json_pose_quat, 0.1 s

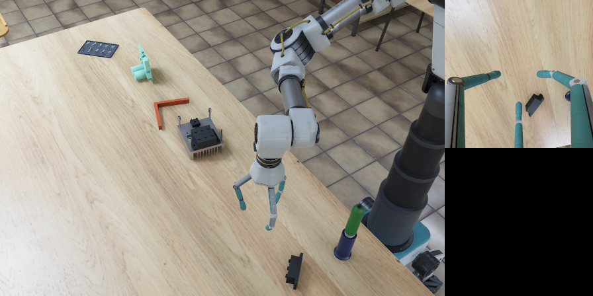R 594 -57 129, 0 0 -100, -67 74 0, 87, tips 0 -50 199, 43 25 200, -43 25 200. Base. Camera 1094 506 1141, -38 -58 -72, -84 54 1
{"arm": {"position": [0.594, -0.057, 0.129], "rotation": [0.001, -0.358, 0.934, 0.002], "gripper": 0.087, "thumb": [0.000, -0.050, 0.199], "index": [0.043, 0.025, 0.200], "middle": [-0.043, 0.025, 0.200]}, "base": [0.000, 0.000, 0.000]}

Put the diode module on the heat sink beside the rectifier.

{"arm": {"position": [0.594, -0.051, 0.129], "rotation": [-0.001, -0.358, 0.934, -0.001], "thumb": [0.000, -0.051, 0.199]}, "base": [-0.001, 0.054, 0.000]}
